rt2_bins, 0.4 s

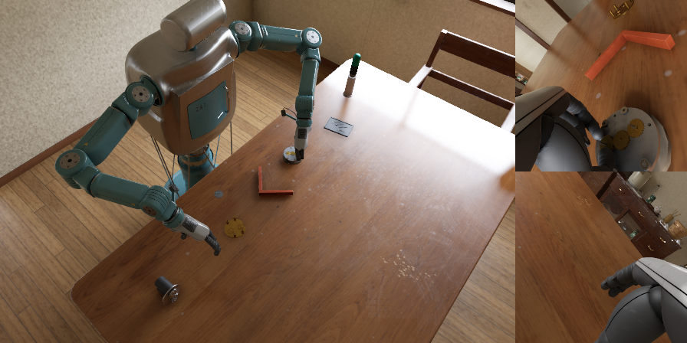R 518 -404 933, 0 0 -100, 94 34 0, 96, tips 15 -12 123, 21 106 124, 4 106 125. L 459 188 780, 5 1 -100, -61 79 -2, 6, tips 17 -31 107, 18 -60 107, 6 -43 70. Base. Camera 1024 -719 2031, -40 46 -79, 75 66 1

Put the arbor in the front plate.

0 128 128 128 128 128 128 0 128 128 128 128 128 128 128 128 128 128 128 128 127 127 150 236 128 129 129 128 126 128 128 128 128 128 128 128
